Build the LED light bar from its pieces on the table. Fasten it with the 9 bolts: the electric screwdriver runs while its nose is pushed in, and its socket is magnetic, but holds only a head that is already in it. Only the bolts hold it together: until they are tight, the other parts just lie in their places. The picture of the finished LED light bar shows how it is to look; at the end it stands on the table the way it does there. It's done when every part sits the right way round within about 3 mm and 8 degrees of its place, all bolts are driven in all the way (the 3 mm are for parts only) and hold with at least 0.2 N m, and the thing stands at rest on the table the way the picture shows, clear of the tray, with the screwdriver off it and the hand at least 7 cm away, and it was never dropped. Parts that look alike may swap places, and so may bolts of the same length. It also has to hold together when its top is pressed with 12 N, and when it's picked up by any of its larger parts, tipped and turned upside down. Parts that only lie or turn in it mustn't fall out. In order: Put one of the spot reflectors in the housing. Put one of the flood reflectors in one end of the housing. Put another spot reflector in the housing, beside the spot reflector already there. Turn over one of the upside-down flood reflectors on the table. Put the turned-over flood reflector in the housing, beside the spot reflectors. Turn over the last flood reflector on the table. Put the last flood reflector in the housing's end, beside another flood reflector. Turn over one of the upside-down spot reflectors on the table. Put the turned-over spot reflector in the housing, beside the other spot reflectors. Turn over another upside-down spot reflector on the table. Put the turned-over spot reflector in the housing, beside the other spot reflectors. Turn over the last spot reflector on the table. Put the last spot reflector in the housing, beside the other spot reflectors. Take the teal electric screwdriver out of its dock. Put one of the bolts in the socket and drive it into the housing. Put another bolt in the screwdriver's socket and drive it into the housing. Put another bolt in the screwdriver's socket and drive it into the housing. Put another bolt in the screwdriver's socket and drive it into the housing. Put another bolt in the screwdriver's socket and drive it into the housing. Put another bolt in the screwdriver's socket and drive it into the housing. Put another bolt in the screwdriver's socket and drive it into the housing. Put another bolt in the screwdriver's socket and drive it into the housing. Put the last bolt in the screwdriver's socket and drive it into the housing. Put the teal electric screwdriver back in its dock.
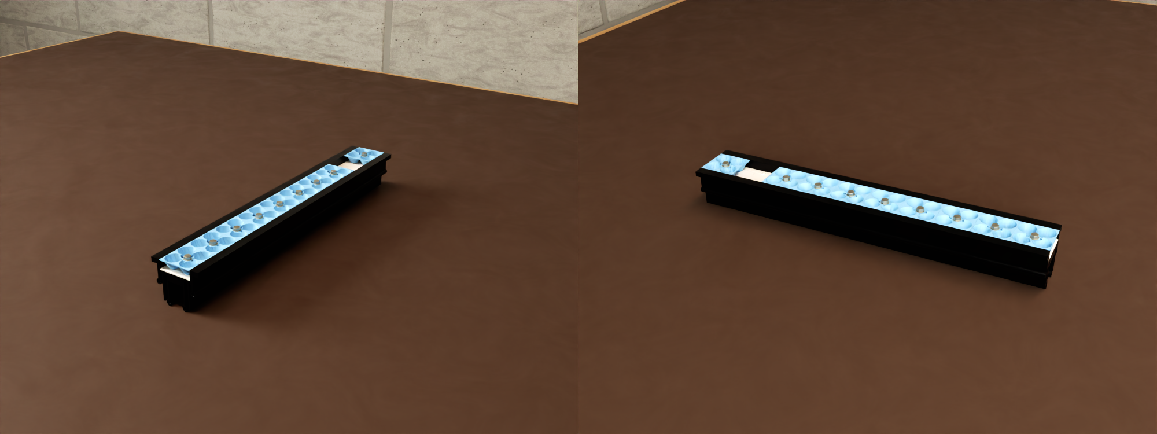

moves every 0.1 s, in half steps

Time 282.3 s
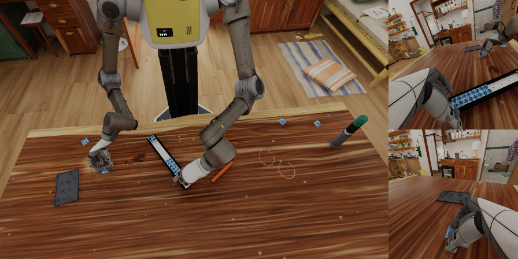C556 R394717340516582445403502475002t518538622i519565624m506547580r489543571e383685458 L486700327479594525579502561024t515477622i517421624m507453580r489456571e557658407

hold
Rt500502500i500498500
Rt501505500i500499500
hold
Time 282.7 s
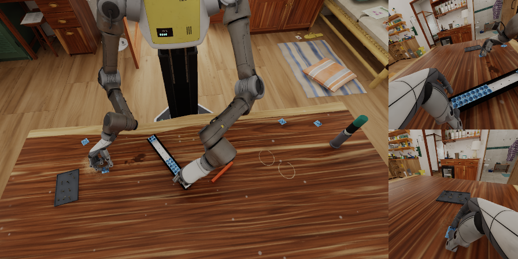C556 R394717340516582445403501475000t518540622i519565624m506547580r489543571e383685458 L486700327479594525579502561024t515477622i517421624m507453580r489456571e557658407

R501500502t501505500
Rt500501500i500497499
Rt500504498i501493497m500500499r500500499
Rt500505498m500500496r500500497
hold
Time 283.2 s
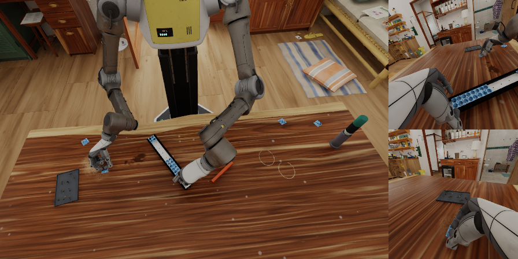C556 R394717340516582445403502475000t518542622i519561623m506547578r489543570e383685458 L486701327479594525579502561024t515477622i517421624m507453580r489456571e557658407

Rt500505498i500495498m500500497r500500497
Rt500506498i501495498m500500497r500500497
Rt500507498i501494498m500500497r500500497
Rt500507497i501493497m500500497r500500497e612536517
Rt500508497i501492497m500500497r500501497
